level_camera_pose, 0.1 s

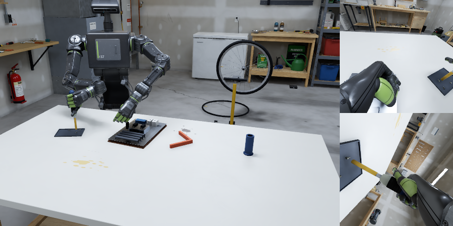R -575 548 1530, -97 25 -6, 8 4 -100, 0, tips 65 96 78, 21 30 71, 5 29 61, -11 28 56, -27 37 70. L -294 619 1492, -62 77 14, 11 -10 99, 0, tips 21 -44 80, 17 -47 124, 6 -44 74, -10 -40 66, -22 -38 60. Base. Camera 1476, 0 36 93, 100 0 0
R356637632403525494508504400000t500500500i500500500m500500500r500500500l500500500 L427655623438577514511490599000t500500500i500500500m500500500r500500500l500500500 B500500500

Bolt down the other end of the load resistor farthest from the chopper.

R356637632404526494508504400000t499499502i500500498m500502498r500501498l500500497 Lm500500501
